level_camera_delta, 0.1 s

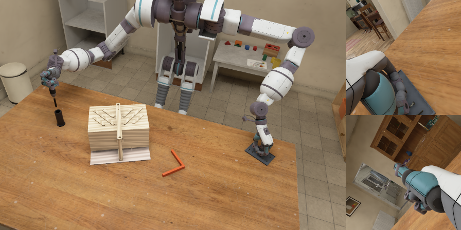R -504 841 1148, 80 0 -61, -61 0 -80, 0, tips 85 117 98, 32 61 92, 7 53 83. L 584 1132 1025, -7 99 -8, -54 3 84, 0, tips 24 -50 132, 28 -66 135, 9 -55 82. Base. Camera 1150, 6 65 75, 100 -8 0

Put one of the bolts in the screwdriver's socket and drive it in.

R501499500500500501500t499500501i500500496m500501495 L500499500500500500500t500499499i500501499m500500500
